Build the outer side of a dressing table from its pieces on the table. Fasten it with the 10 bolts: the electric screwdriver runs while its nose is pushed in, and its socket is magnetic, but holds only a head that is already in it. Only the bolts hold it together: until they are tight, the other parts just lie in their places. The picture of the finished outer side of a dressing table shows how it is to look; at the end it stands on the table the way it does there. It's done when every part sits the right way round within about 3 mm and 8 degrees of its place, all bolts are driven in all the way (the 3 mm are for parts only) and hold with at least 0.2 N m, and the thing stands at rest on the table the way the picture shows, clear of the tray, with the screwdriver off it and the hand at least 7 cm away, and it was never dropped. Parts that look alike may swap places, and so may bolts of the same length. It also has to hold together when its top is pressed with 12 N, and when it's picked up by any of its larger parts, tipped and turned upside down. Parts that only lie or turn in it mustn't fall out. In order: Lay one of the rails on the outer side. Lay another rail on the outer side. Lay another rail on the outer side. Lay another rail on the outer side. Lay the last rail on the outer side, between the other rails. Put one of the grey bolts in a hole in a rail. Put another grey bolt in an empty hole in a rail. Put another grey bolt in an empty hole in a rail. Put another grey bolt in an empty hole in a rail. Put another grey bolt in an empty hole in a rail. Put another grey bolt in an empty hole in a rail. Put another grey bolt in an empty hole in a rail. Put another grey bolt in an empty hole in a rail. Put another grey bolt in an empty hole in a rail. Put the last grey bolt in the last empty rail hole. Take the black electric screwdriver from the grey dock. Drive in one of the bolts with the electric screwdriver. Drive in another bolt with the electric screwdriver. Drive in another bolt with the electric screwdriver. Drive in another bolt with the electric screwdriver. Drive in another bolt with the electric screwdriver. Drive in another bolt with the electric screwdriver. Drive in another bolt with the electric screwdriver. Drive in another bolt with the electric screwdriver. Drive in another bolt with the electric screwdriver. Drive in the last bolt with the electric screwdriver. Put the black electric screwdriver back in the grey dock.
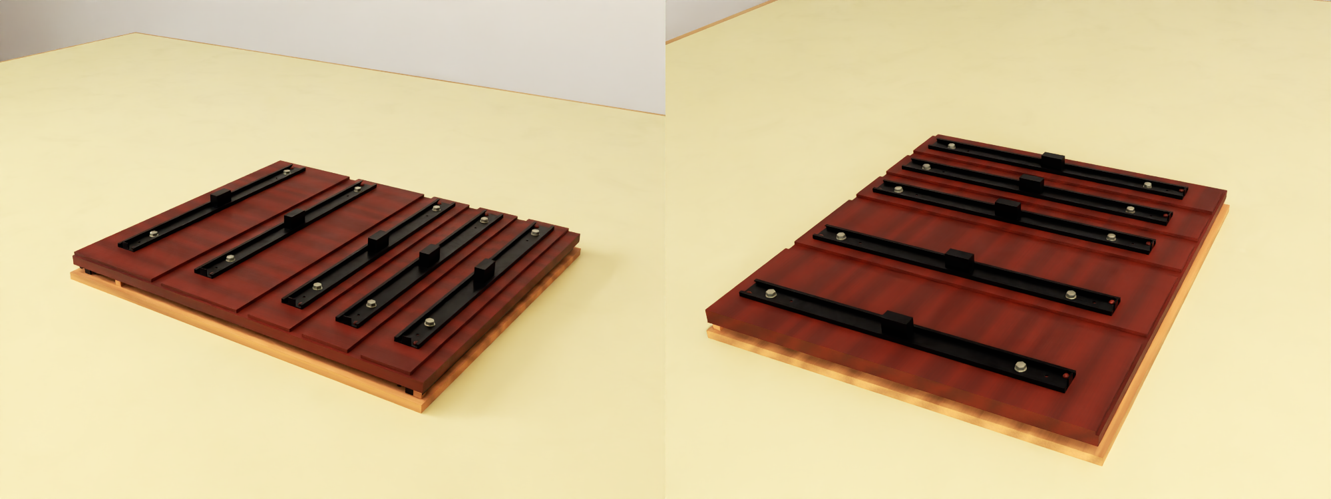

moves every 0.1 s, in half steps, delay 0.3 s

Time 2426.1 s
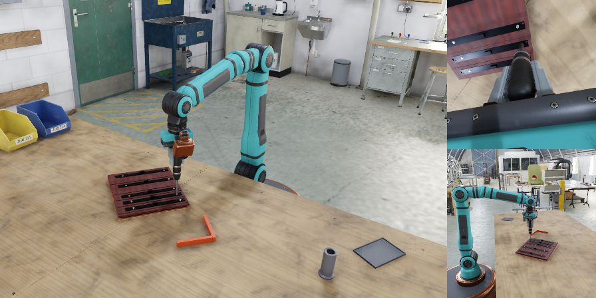C525 R466676586500600499593501537032

hold
hold
hold
hold
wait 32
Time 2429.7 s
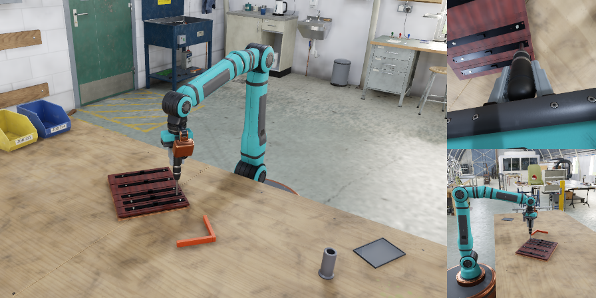C525 R466676587500600499593501537032

hold
hold
hold
hold
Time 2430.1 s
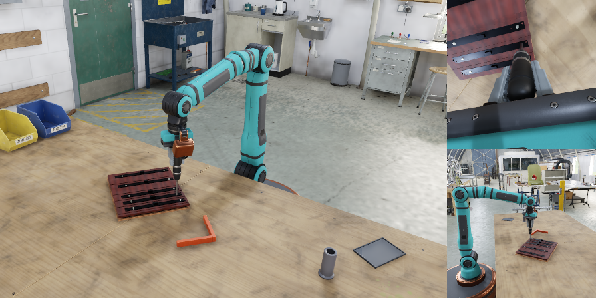C525 R466676587500600499593501537032

hold
hold
hold
hold
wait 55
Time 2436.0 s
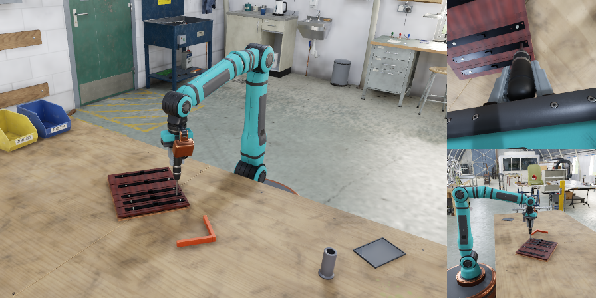C525 R466676587500600499593501537032

hold
hold
hold
hold
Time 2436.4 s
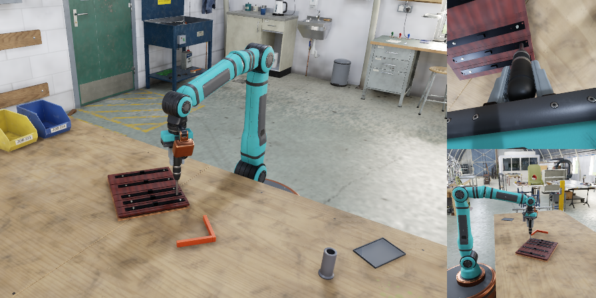C525 R466676587500600499593501537032

hold
hold
hold
hold
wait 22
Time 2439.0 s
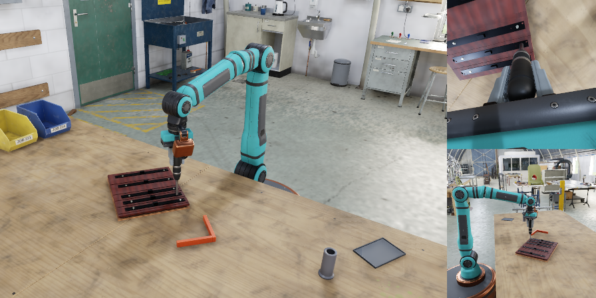C525 R466676587500600499593501537032

hold
hold
hold
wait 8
R502504501
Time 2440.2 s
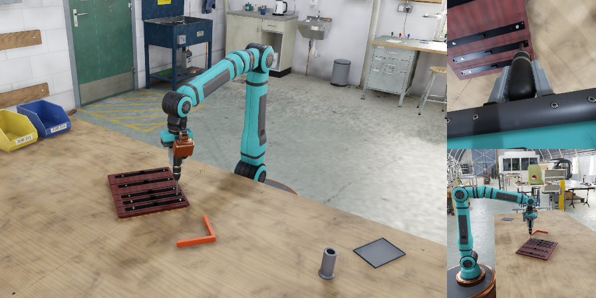C525 R466676587500600499593501537032

R502486501
R501464496
R505456472
R507458445
R509478435
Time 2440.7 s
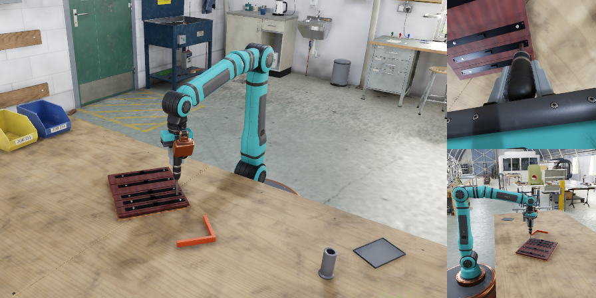C525 R466675586500600500593500537032

R509496443
R509508467
R508510486
R505508498
